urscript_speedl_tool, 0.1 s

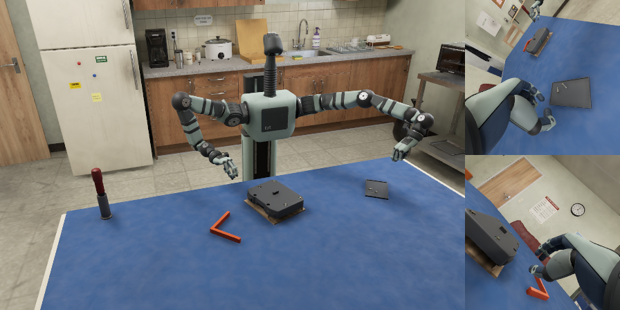R -17 745 1299, 40 72 -57, 42 -69 -59, 18, tips 13 24 105, 20 55 105, 5 54 106, -8 34 56. L 715 716 1342, 0 100 0, 90 0 43, 9, tips 14 -24 91, 15 -54 92, 5 -37 63, -9 -34 55. Base. Camera 1615, -1 44 90, 100 3 0

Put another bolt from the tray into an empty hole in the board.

speedl(in_tool([0.000, 0.000, 0.000, 0.00, 0.00, 0.00]), a=5) # right
rq_move(197) # right
set_thumb([0.000, 0.000, 0.000]) # right
set_index([0.000, 0.000, 0.000]) # right
set_middle([0.000, 0.000, 0.000]) # right
set_ring([0.000, 0.000, 0.000]) # right
speedl(in_tool([-0.006, -0.027, 0.018, 0.00, 0.01, -0.35]), a=5) # left
rq_move(226) # left
set_thumb([0.000, 0.000, 0.000]) # left
set_index([0.000, 0.000, 0.000]) # left
set_middle([0.000, 0.000, 0.000]) # left
set_ring([0.000, 0.000, 0.000]) # left
set_base([0.000, 0.000, 0.00])
